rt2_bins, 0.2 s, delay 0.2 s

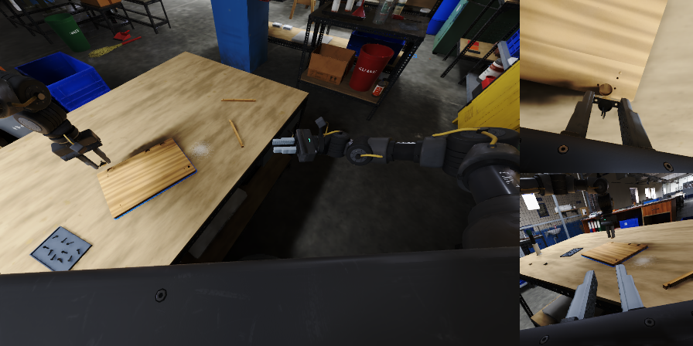R 516 -80 136, 1 100 0, 100 -1 0, 26. L 534 574 57, -3 -3 -100, -60 80 0, 33. Base. Camera 120 -3 581, 54 -3 -84, -5 -100 0

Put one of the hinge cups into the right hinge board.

0 128 128 128 128 128 128 195 127 127 122 128 128 128 255 128 128 128
